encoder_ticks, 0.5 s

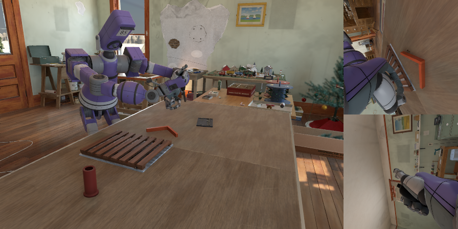R joints 110 0 -88 49 59 43 139, 641 198 1110, -28 71 64, 94 33 3, 0, tips 67 95 79, 21 35 78, 5 30 66, -11 30 65. L joints 86 66 -56 109 99 -39 -115, 582 190 883, 87 -19 -46, 35 89 29, 0, tips 18 -41 107, 19 -53 108, 7 -45 63, -10 -43 56. Torso joints 321. Base. Camera 1610 -568 1237, -78 56 -29, 57 82 2
3300,2052,1041,2611,2716,2535,3630,0,67,95,79,21,35,78,5,30,66,-11,30,65,3021,2802,1408,3287,3173,1599,740,0,18,-41,107,19,-53,108,7,-45,63,-10,-43,56,321,0,0,2048

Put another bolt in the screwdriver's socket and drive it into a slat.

3289,2047,1043,2607,2715,2538,3625,0,64,96,79,21,34,73,5,32,62,-11,31,63,3020,2802,1408,3288,3173,1600,740,0,21,-57,96,22,-38,97,7,-44,63,-10,-43,56,321,0,0,2048
